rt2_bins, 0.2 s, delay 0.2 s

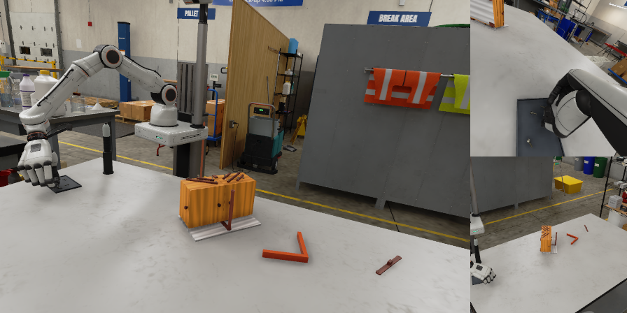R 697 102 11, -17 17 -97, 57 82 5, 0, tips 24 53 154, 26 81 156, 9 62 106, -14 57 94, -30 55 85. Base. Camera 1133 1188 503, -81 -51 -30, -55 83 10

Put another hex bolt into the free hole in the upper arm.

0 128 128 126 128 128 128 255 128 128 128 128 128 128 128 128 128 128 128 128 128 128 128 128 128 128
